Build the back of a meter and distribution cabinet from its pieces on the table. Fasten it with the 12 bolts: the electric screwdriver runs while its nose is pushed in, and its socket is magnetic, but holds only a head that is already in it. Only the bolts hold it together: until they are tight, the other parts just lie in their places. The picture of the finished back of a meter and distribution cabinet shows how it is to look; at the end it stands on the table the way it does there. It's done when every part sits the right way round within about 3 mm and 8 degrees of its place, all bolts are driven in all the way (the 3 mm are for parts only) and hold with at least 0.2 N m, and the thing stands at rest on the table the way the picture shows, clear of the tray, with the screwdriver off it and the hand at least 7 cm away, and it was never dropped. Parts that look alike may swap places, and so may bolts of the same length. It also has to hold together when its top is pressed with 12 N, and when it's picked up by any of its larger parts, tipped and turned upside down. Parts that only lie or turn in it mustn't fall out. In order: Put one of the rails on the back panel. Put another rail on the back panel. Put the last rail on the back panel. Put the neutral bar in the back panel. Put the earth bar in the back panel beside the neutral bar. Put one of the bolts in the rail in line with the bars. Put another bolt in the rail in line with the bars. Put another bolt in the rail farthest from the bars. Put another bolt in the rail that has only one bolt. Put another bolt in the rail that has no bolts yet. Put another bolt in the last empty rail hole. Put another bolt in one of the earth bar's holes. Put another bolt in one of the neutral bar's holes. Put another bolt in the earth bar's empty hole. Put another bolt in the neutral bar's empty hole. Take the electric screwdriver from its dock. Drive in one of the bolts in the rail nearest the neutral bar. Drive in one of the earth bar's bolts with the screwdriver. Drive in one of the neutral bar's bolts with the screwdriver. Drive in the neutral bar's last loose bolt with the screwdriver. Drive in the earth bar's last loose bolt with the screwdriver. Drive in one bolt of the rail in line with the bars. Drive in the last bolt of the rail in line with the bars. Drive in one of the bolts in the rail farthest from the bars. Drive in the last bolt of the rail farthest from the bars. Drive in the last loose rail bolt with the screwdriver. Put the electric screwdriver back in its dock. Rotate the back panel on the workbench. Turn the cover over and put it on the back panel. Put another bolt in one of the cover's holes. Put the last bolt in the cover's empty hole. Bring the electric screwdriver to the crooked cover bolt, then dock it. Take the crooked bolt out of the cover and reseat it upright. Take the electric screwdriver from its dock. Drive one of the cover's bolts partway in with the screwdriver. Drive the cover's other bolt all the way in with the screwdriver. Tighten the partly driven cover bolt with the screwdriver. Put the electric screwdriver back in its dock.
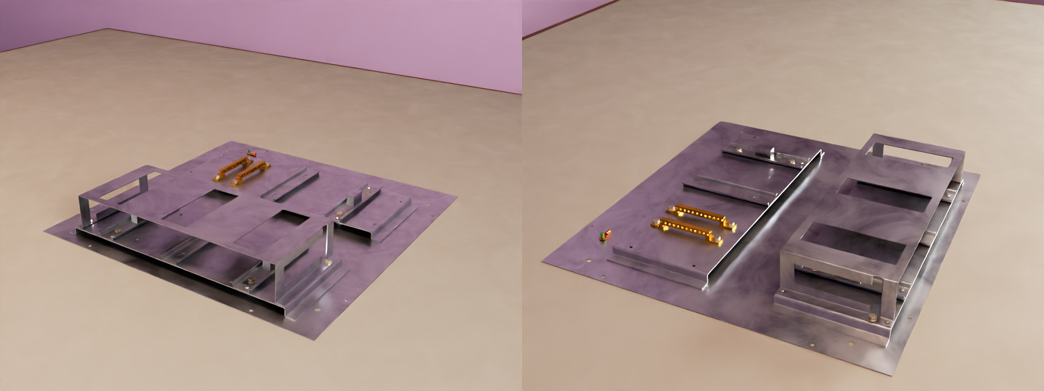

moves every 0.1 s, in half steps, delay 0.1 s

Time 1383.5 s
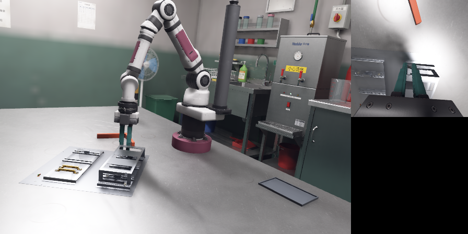C513 R460590479501600494600499493012

R500502500
R500502500
hold
hold
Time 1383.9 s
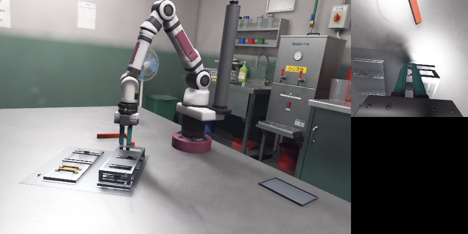C513 R460591479501600494600499492012

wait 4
R500500500500500500497
R500500500500500500508
R500500500500500500508
R500500500500500500497
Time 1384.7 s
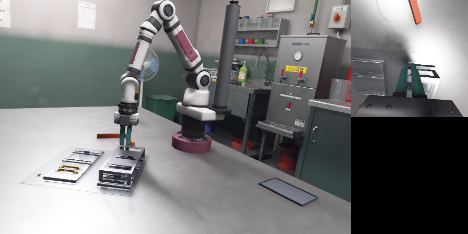C513 R460591479501600494600499492009

R500500500500500500497
hold
hold
hold
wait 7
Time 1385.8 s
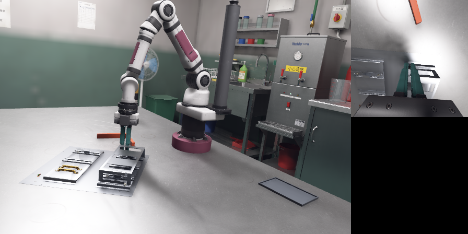C513 R460591479501600494600499492006

hold
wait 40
R500498500
hold
R500498500
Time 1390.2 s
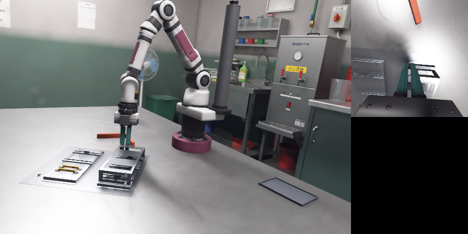C513 R460591479501600494600499492006

R500496500
R500496500
R500496500
R500496500
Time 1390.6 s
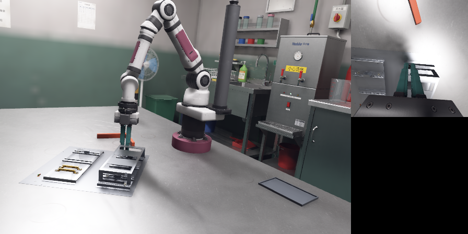C513 R460590479501600494600499492006

R500494500
R500492500
R500488502
R500484502
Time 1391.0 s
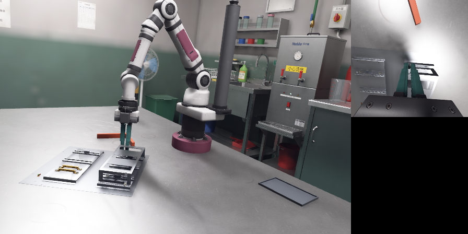C513 R460588479500600494600499492006

R500482504
R502482504
R502480504
R500480504
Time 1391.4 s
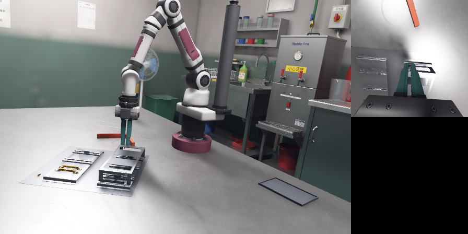C513 R460585480500600494600499492006

R500484504
R500488502
R500492502
hold
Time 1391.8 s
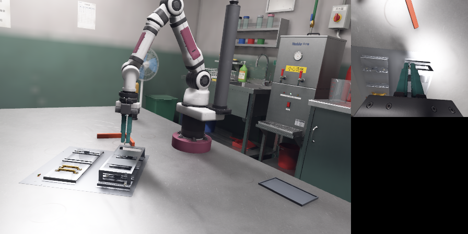C513 R460581481500600494600499492006

R500498500
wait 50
R500496500
R500492500
R500486500
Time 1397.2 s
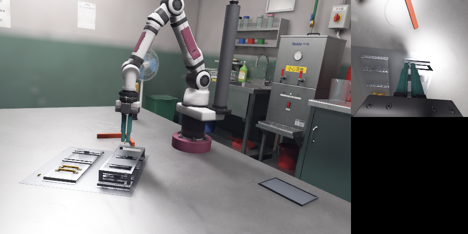C513 R460580481501600494600499492006

R506480498504496500500
R514476495512492503500
R529474492522488506500
R541472491532484506500
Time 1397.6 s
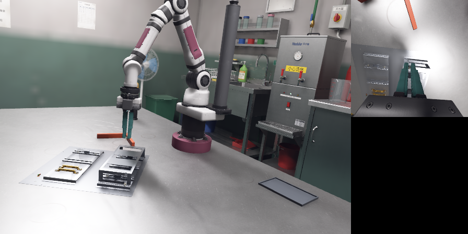C513 R461576481499600498600501495006

R553478490543478509500
R563488489549474512500
R565500487553472514500
R567512487555472514500
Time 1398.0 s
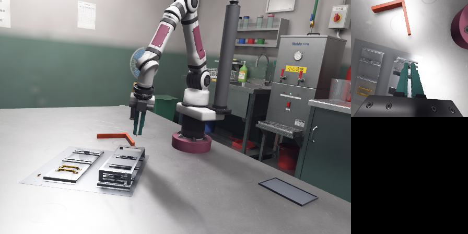C513 R472572479489596528599508513006

R565524485555472512500
R559534482553472512500
R553544482549474510500
R549554484545476509500
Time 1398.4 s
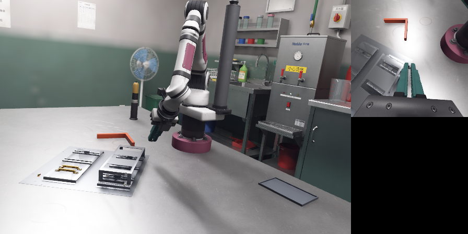C513 R486577476469575559592509537006

R541558487536482507500
R531556492526488504500
R518546497516492501500
R510532501
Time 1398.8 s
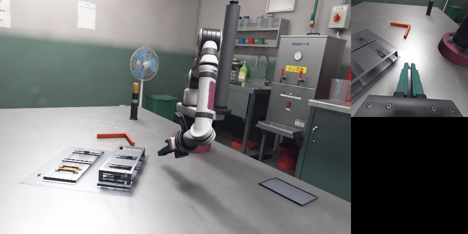C513 R495588473455553572586502552006

R504520500
R500514500500500498500
R500508500
hold
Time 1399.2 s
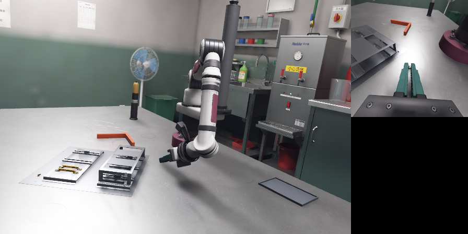C513 R496593473454551573585501553006

R502502500
hold
hold
hold
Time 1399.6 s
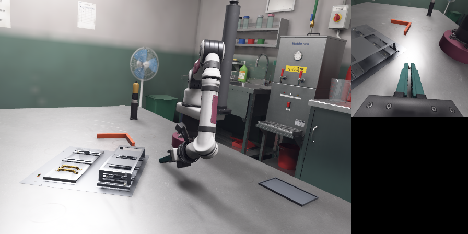C513 R496593473454551573585501553006

hold
hold
hold
R502500500500500500509
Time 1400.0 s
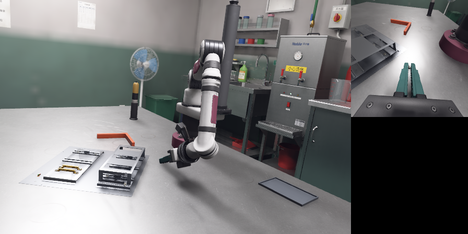C513 R496593473454551573585501553006

hold
hold
hold
hold
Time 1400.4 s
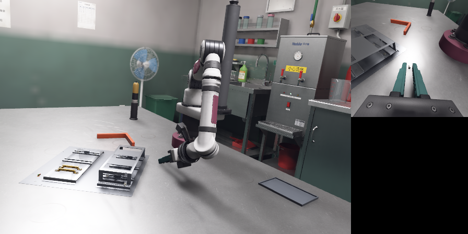C513 R496593473454551573585501553015

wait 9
R500498500
R500494500
R500492500
R500490500
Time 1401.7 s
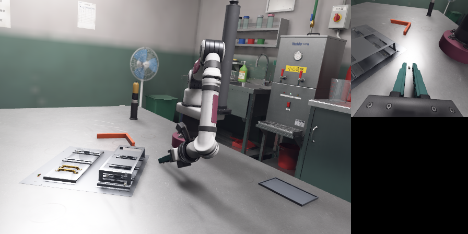C513 R496593473454551573585501553015

R498488500
R498488500
R500492500
hold
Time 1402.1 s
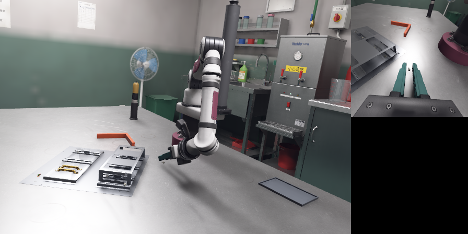C513 R496590473454551573585501553015

hold
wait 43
R500498500
R502494496502498502500
R507492492504494504497
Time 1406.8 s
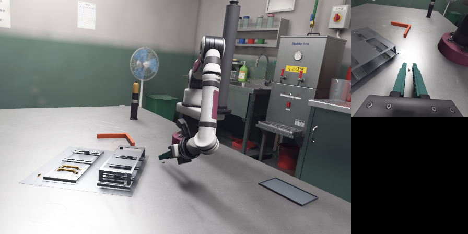C513 R496590473454551573585501553015

R513494487508488507500
R517496481511484509497
R517500481513484509500
R515504485511486509500
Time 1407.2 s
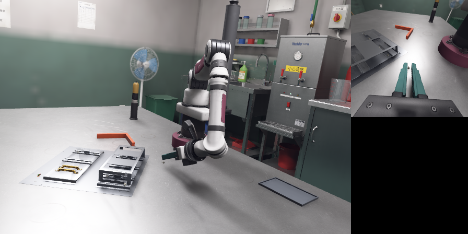C513 R498589470446544571580502560010

R507506492508490507500
R500508500504494502500
R498506504
hold
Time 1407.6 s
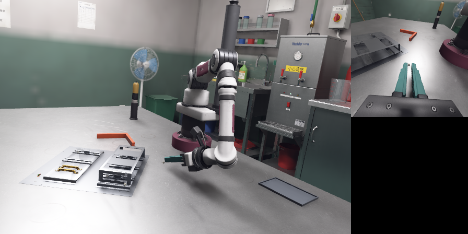C513 R500590469438537569575501566010

hold
hold
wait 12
R500502500
R498502502
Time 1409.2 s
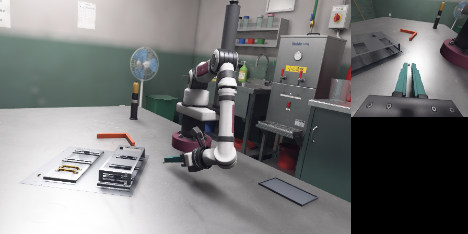C513 R500590469438537569575501566010

R496504504
R494506506
R491510509
R489512511
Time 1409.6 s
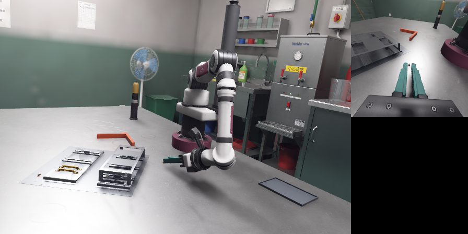C513 R499591470438537569575501566010

R489512513
R491508509
R494506506
R496504504
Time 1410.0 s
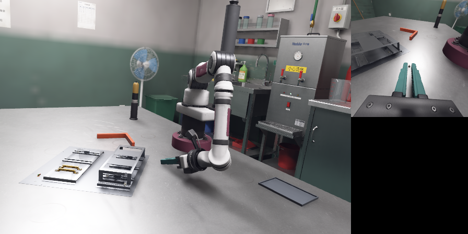C513 R497593472438537569575501566010

hold
R498502504
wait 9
R498498502
hold
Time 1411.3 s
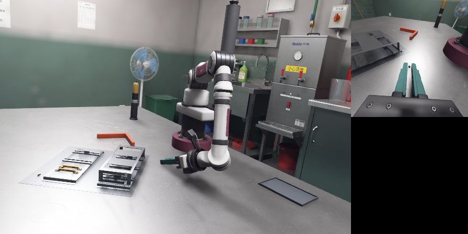C513 R497594473438537569575501566010

hold
R500498500
hold
hold
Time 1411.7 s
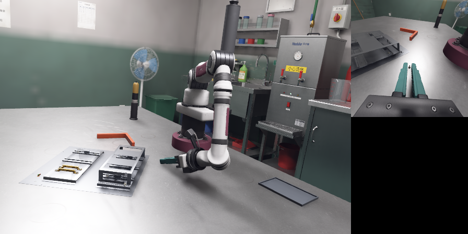C513 R496593473438537569575501566010

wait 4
R500502500500500500490
hold
hold
hold
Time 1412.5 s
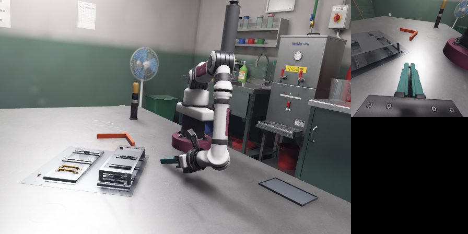C513 R496593473438537569575501566004

hold
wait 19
R500498500
R500496500
R500490500
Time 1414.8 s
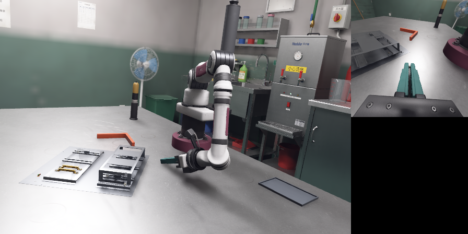C513 R496593473438537569575501566004

R502482498
R504476496500502496500
R500468500501508490500
R494460506499514482500
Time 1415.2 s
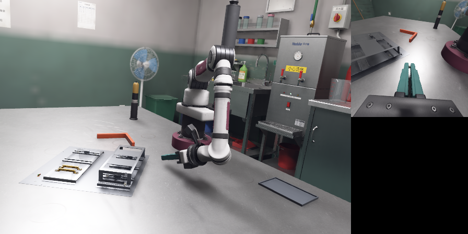C513 R497590472439538569575500566004

R485458511496520470500
R479458514493526459500
R475462518488532451500
R470466520482534449500
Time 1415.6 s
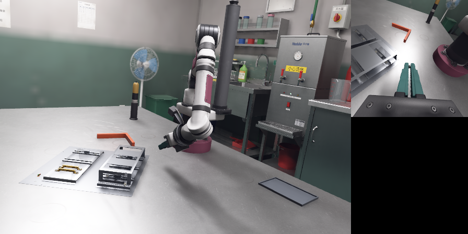C513 R494581474460553575582484554004

R467472518473534452500
R465478513465534457500
R463484511459534463500
R459486509452534472500
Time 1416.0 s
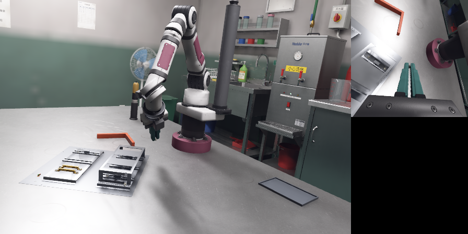C513 R487573478509577563584460537004

R455490509447532484500
R451494510446532494500
R447500510447534506500
R445508508449536516500
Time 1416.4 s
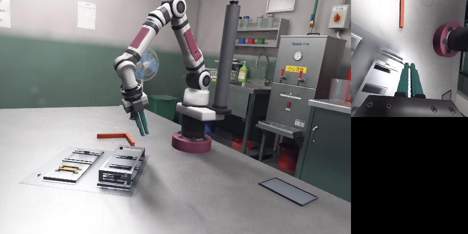C513 R477571479530593522588465530004

R443516508456536525500
R443522510464534529500
R453532511474528528500
R465538509484520525500
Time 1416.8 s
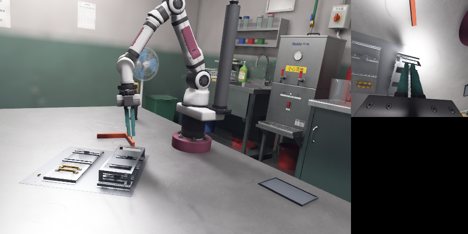C513 R464575481513598485598489513004

R480540505493512516500
R490540499497506508500
R496534496
R500524494
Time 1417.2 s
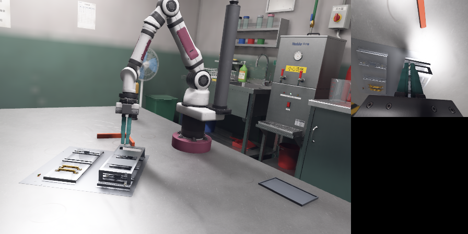C513 R460583481502598479600499506004

R500514494
R498508496500500500500
hold
hold
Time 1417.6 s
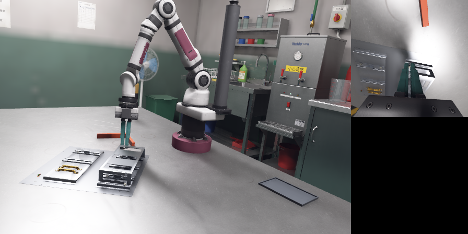C513 R459587480502598479600499505004

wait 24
R500502500
R500504500
R500506498502500500500
R500508498
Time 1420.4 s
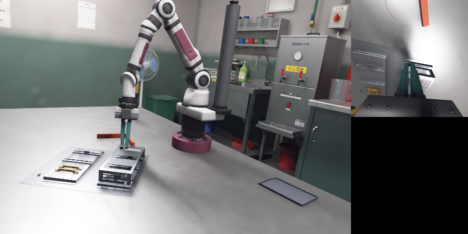C513 R459587480502598479600499505004

R500508498
R500508500
R500506500
hold
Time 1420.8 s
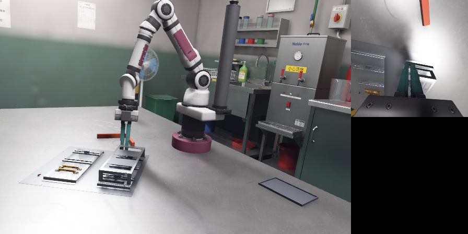C513 R459589480502598480600499505004

hold
R500500500
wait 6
R500502500
hold
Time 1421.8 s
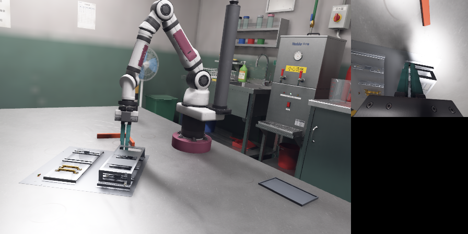C513 R459589480502598480600499505004

R500504500
R500504500
R498504500
hold
